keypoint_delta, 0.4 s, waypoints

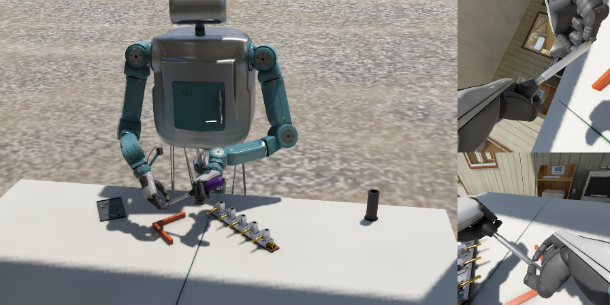R -230 988 1643, 64 76 8, -11 20 -97, 3, tips 18 35 106, 18 61 108, 6 44 65. L -101 953 1567, 10 68 -72, 47 61 64, 0, tips 35 -63 103, 20 -36 69, 6 -37 67. Base. Camera 1841, -1 43 90, 100 2 0

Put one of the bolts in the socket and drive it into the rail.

R488508493491501517497499526t500500500i500498500m500499509 L509492505501497498500498498t499498499i502492488m500491489
